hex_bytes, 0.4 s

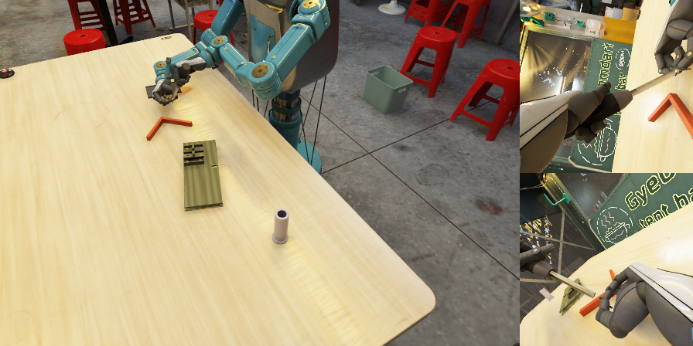R -350 784 1193, 75 20 -63, -65 4 -76, 0, tips 18 39 106, 20 51 108, 6 45 62. L -289 665 1084, -28 70 -65, 92 40 4, 0, tips 67 -96 78, 21 -31 71, 5 -29 60. Base. Camera 833, 0 71 71, 100 -1 0

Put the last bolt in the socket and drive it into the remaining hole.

874800821800800800FE68008008007FA7F37F2800800800800800800800800800FFF800800800800800800800800800800800800
